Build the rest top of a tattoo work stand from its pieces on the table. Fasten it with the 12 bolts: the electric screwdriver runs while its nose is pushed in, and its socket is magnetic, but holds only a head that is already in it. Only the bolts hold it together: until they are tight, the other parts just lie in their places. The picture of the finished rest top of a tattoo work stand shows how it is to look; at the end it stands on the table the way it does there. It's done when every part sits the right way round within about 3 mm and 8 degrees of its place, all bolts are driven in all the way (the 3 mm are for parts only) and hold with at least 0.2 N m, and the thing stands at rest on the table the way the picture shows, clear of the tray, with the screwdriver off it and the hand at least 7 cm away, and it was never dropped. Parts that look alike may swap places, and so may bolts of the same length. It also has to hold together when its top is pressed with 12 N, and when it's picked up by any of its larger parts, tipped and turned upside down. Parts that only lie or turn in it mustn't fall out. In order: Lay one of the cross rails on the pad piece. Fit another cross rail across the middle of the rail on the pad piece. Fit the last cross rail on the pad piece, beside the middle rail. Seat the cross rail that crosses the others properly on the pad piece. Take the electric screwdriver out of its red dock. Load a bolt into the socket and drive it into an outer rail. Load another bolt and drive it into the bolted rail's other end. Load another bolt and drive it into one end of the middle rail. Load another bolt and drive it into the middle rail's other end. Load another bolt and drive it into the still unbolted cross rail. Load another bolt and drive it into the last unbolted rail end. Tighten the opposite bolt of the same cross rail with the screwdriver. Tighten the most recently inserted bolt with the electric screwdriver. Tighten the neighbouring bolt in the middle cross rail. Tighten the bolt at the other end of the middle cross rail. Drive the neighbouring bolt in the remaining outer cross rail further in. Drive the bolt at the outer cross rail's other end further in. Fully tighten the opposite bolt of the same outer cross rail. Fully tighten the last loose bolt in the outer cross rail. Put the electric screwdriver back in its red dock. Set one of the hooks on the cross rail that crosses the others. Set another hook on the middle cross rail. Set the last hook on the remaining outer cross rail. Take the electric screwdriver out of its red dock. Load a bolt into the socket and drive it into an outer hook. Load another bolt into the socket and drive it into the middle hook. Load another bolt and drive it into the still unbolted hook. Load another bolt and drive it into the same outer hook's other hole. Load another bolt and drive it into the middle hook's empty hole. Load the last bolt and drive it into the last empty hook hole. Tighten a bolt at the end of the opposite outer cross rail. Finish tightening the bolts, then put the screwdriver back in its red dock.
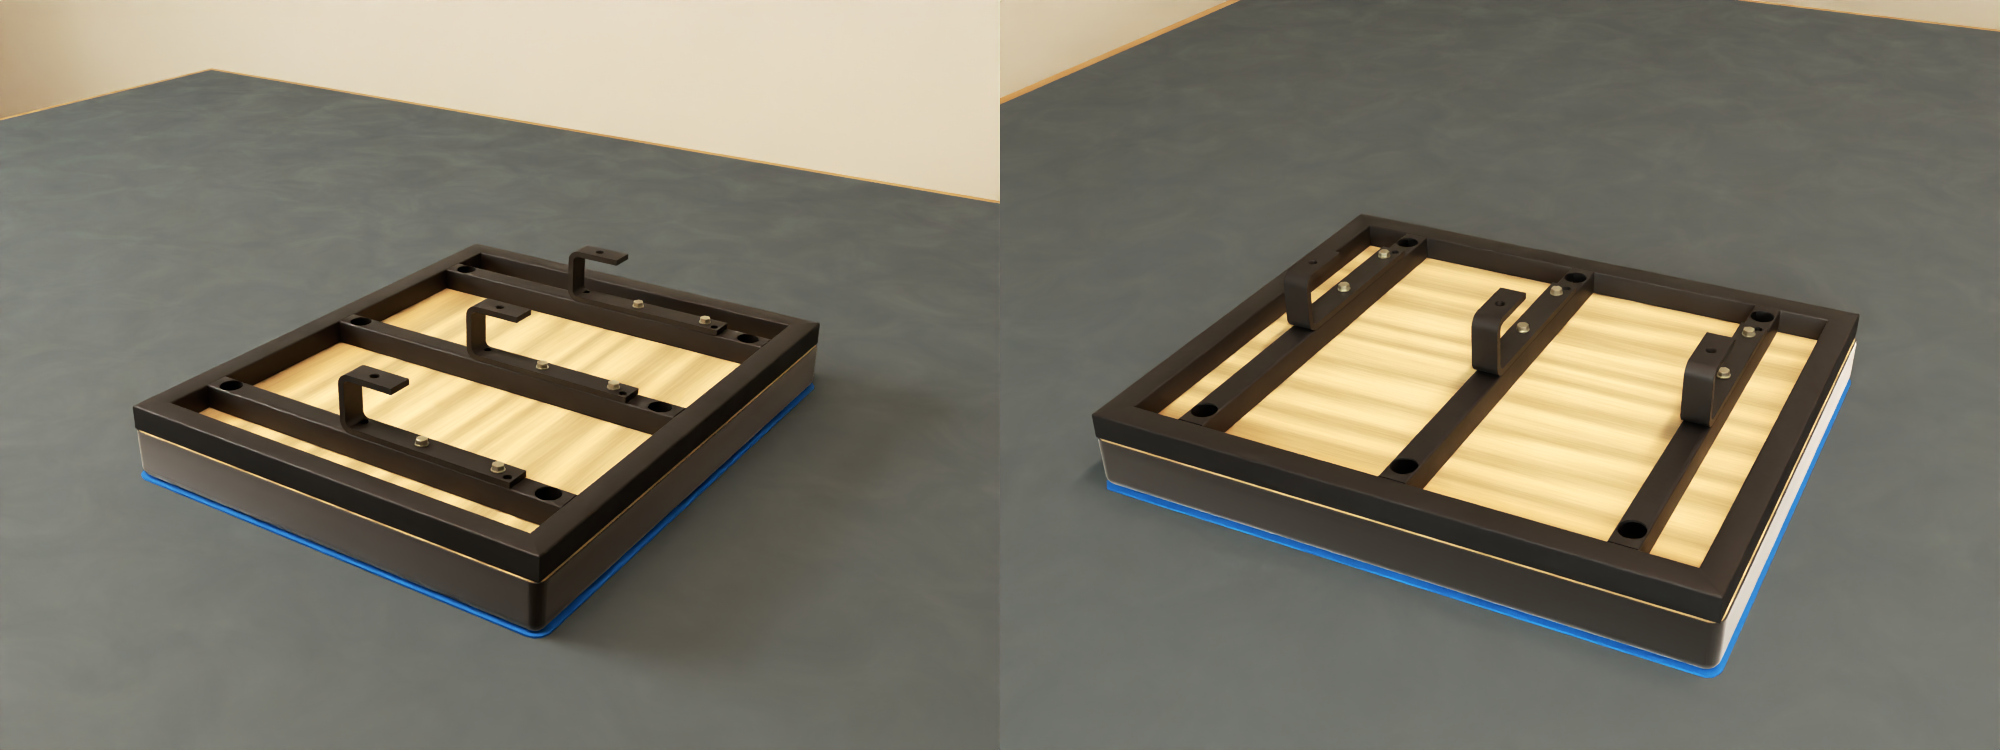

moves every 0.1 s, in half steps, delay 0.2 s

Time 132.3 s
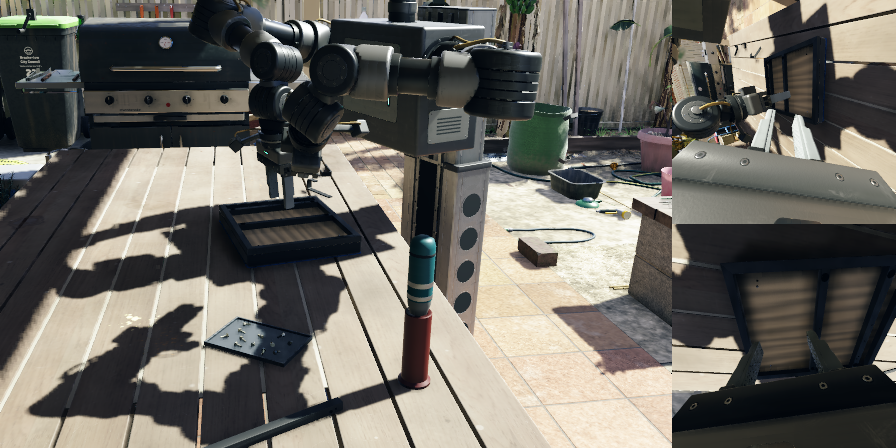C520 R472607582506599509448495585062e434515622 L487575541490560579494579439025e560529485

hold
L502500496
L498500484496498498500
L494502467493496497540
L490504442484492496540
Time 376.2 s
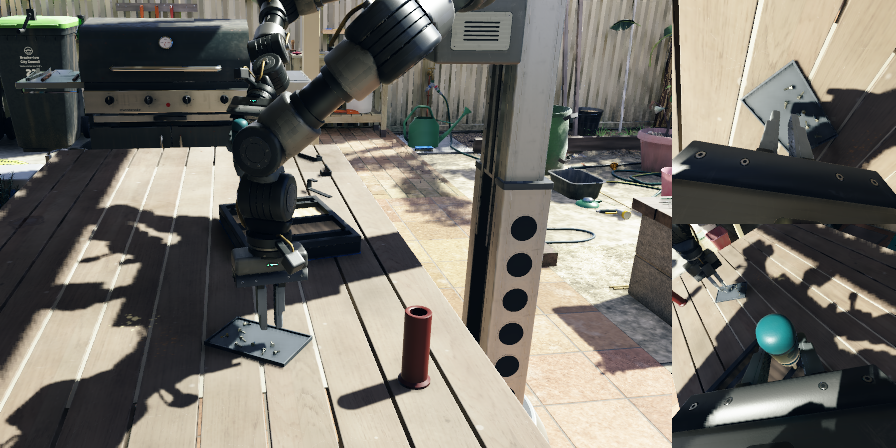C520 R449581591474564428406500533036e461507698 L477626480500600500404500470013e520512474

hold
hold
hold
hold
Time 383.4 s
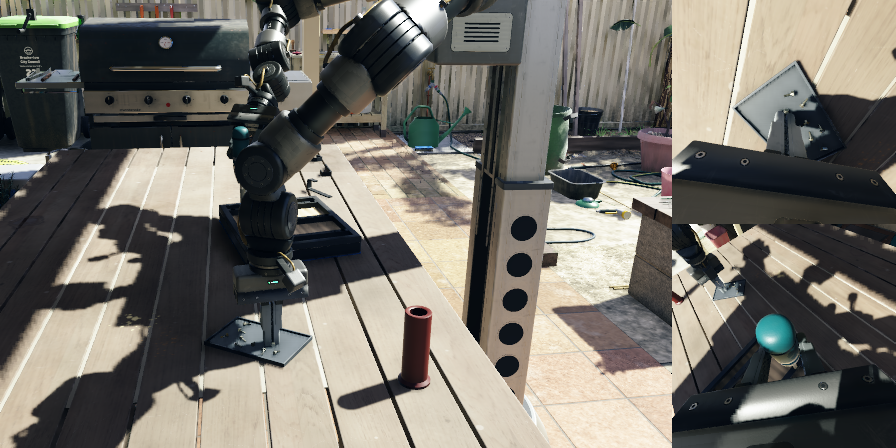C520 R449585591474564427406500533036e461510697 L477633480500600500405500470002e518517477

hold
hold
hold
hold
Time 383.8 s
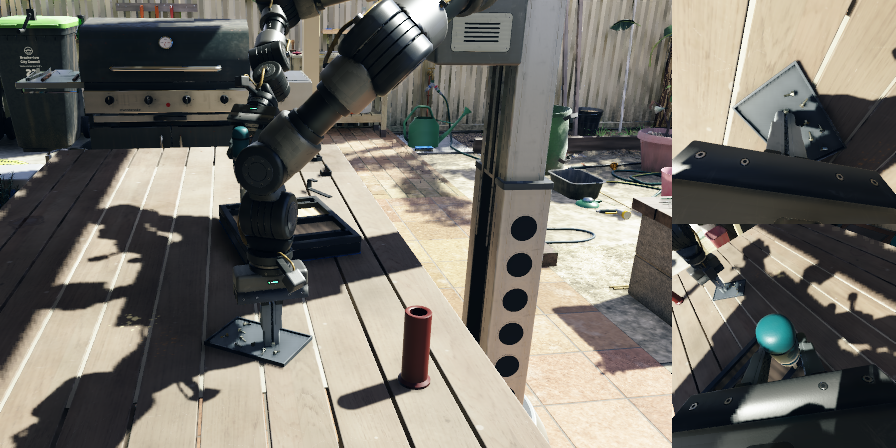C520 R449585591474564427406500533036e461510697 L477633480500600500405500470002e518517477

hold
hold
hold
hold
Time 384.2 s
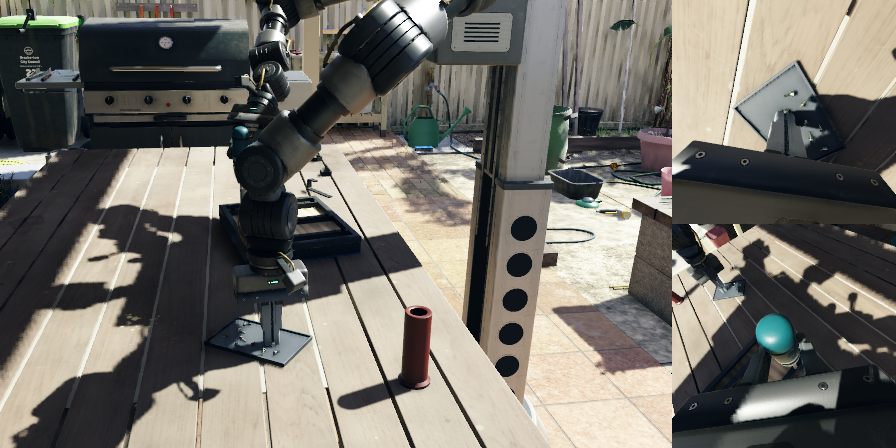C520 R449585591474564427406500533036e461510697 L477633480500600500405500470002e518517477

hold
hold
hold
hold
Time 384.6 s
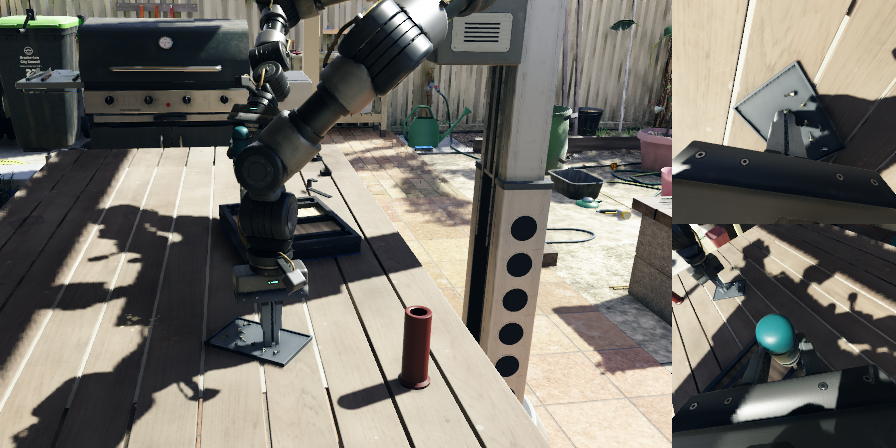C520 R449585591474564427406500533036e461510697 L477633480500600500405500470002e518517477

R500498500
R500494500
R500492500
R500492500
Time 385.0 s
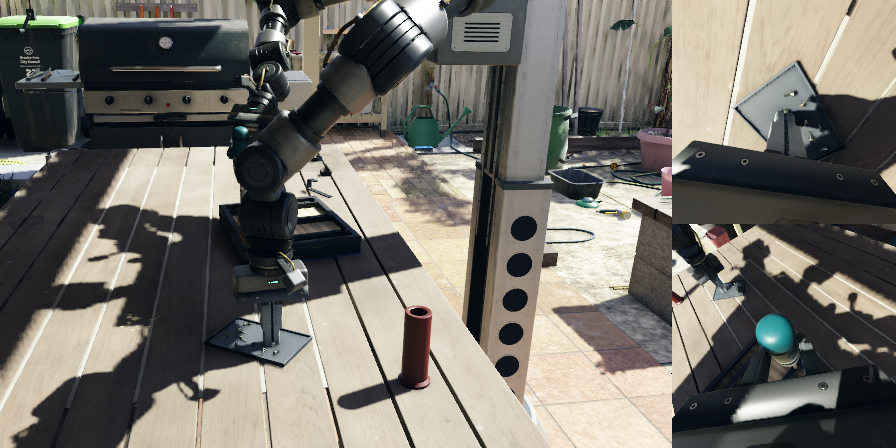C520 R449585591474564428406500533036e461510697 L477633480500600500405500470002e518517477

hold
R500500500
R500502500
R500506500
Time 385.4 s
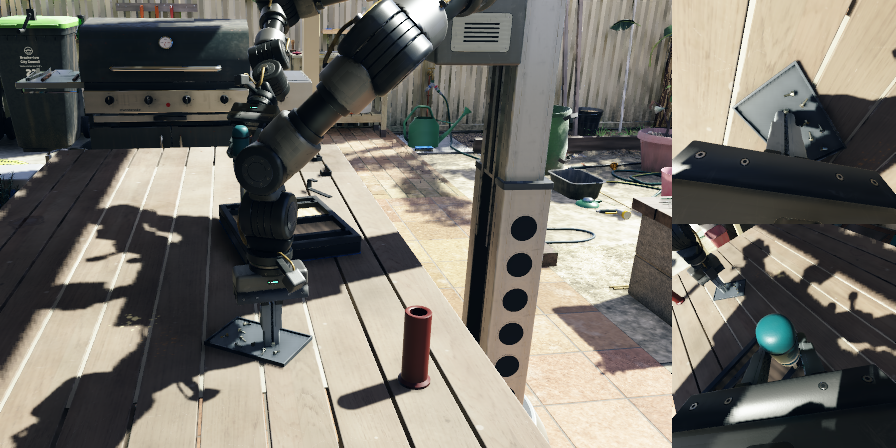C520 R449584591474564428406500533036e461509697 L477633480500600500405500470002e518517477

hold
hold
hold
hold
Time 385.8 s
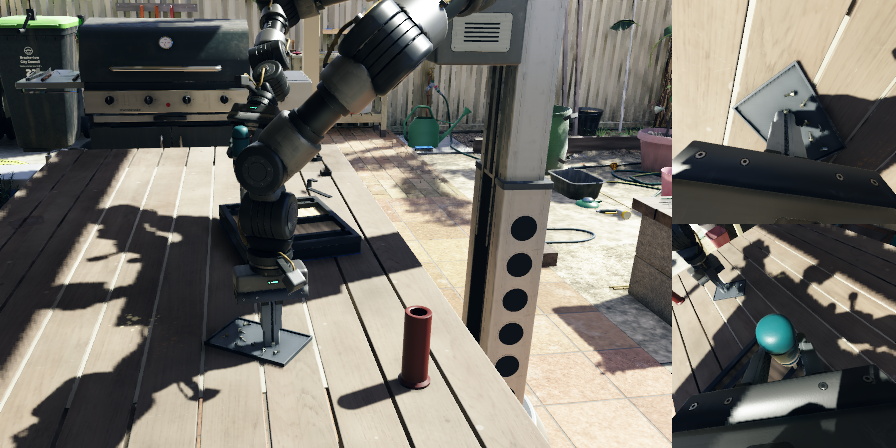C520 R449584591474564428406500533036e461510697 L477633480500600500405500470002e518517477

hold
hold
hold
hold
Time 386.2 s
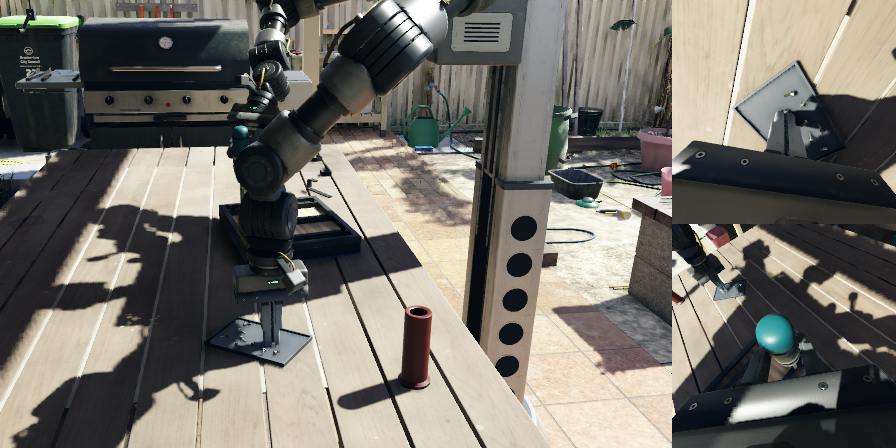C520 R449584591474564427406500533036e461510698 L477633480500600500405500470002e518517477

hold
hold
hold
R500498500
